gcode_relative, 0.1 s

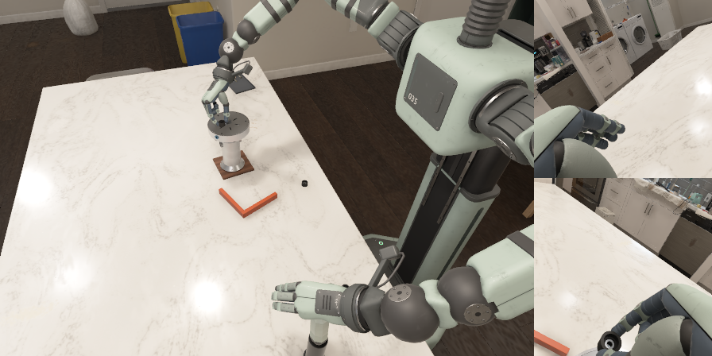R 561 -294 982, -13 42 -90, 97 26 -2, 8, tips 13 25 105, 13 53 105, 6 38 56, -8 35 50. L 540 313 1027, -1 -45 -89, -92 36 -17, 81, tips 13 9 104, 18 -86 105, 4 -88 105, -10 -88 102. Base. Camera 691 588 1613, -21 -68 -70, -95 30 -1

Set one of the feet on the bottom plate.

T1 G91 G1 X0.6 Y0.4 Z-6.4 A-0.3 B-0.3 C0.0 S0.0
